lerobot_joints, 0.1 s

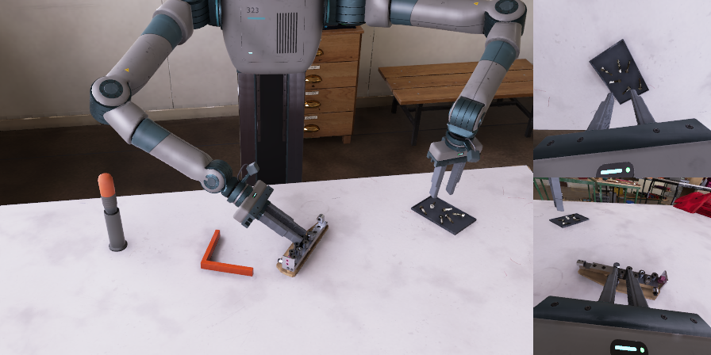R joints 74 30 -108 93 -121 6 14, 665 56 42, 33 80 -50, 93 -38 0, 20. L joints 101 66 -124 103 -85 71 50, 505 458 61, -13 -4 -99, 29 -96 0, 40. Torso joints 683. Base. Camera 1829 -33 1032, -82 1 -57, 1 100 -1
{"right_j1.pos": 73.7, "right_j2.pos": 29.6, "right_j3.pos": -107.6, "right_j4.pos": 92.8, "right_j5.pos": -120.6, "right_j6.pos": 5.5, "right_j7.pos": 14.2, "right_grip.pos": 15, "left_j1.pos": 101.0, "left_j2.pos": 66.5, "left_j3.pos": -123.7, "left_j4.pos": 103.4, "left_j5.pos": -84.6, "left_j6.pos": 70.7, "left_j7.pos": 50.5, "left_grip.pos": 31, "t1.pos": 682.6, "forward.pos": 0.0, "left.pos": 0.0, "turn_left.pos": 0.0}

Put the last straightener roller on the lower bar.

{"right_j1.pos": 74.0, "right_j2.pos": 29.8, "right_j3.pos": -107.4, "right_j4.pos": 93.4, "right_j5.pos": -120.5, "right_j6.pos": 6.2, "right_j7.pos": 14.3, "right_grip.pos": 15, "left_j1.pos": 100.9, "left_j2.pos": 66.4, "left_j3.pos": -123.7, "left_j4.pos": 103.3, "left_j5.pos": -84.7, "left_j6.pos": 70.9, "left_j7.pos": 48.5, "left_grip.pos": 31, "t1.pos": 682.5, "forward.pos": -0.1, "left.pos": 0.0, "turn_left.pos": 0.0}
